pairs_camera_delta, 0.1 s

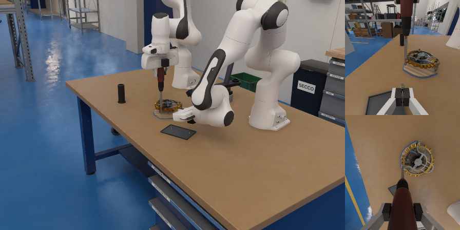R -59 -209 1628, -1 91 41, 83 -22 51, 35. L 46 -22 1570, -69 -13 72, 72 -26 64, 2. Camera 713, 2 -92 -40

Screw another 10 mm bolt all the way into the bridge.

R: position x=+1 y=-4 z=-2 rotation rx=-0.2 ry=-0.1 rz=+0.1 grip=-10 | L: grip=-2
